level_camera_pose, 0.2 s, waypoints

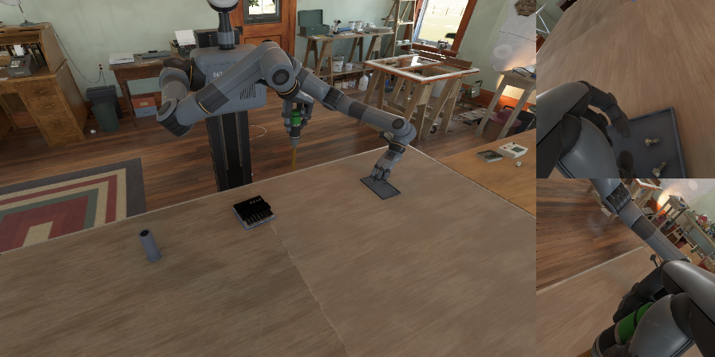R 82 368 769, 0 100 1, 71 -1 70, 26, tips 17 17 124, 24 58 125, 6 60 124, -14 43 56. L 467 695 907, -1 100 0, 70 1 72, 4, tips 17 -32 107, 25 -61 109, 6 -44 75, -13 -41 67. Base. Camera 722, -1 60 80, 100 2 0
R521592442500600501571499570026t500500500i500500500m500500500r500500500 L617674477499600500570501572004t500500500i500500500m500500500r500500500 B500500500

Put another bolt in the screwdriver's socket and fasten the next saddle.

R520592442500600500571500570011t502529492i500488495m500483491 L616674477499600500569501572004
